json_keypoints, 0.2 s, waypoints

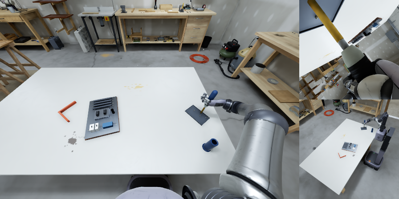R 589 -372 903, 95 29 -7, -30 94 -18, 0, tips 14 56 98, 17 61 105, 4 33 102, -11 49 102. Base. Head 0 50. Camera 129 -3 1409, 65 0 -76, 0 -100 0
{"arm": {"points": [474.4, -407.1, 912.0, 591.7, -381.1, 905.0, 585.7, -362.3, 901.5], "thumb": [13.8, 55.6, 97.5], "index": [17.3, 60.8, 104.6], "middle": [3.9, 32.8, 101.7], "ring": [-10.7, 48.6, 102.1]}, "base": [0.0, 0.0, 0.000], "head": [-0.001, 0.866]}

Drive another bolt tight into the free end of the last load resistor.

{"arm": {"points": [474.0, -406.6, 911.9, 591.3, -380.6, 904.4, 585.2, -361.9, 900.9], "thumb": [15.9, 70.2, 87.6], "index": [17.3, 55.4, 104.4], "middle": [5.1, 28.5, 99.4], "ring": [-10.7, 49.1, 102.1]}, "base": [0.0, -0.8, 0.000]}
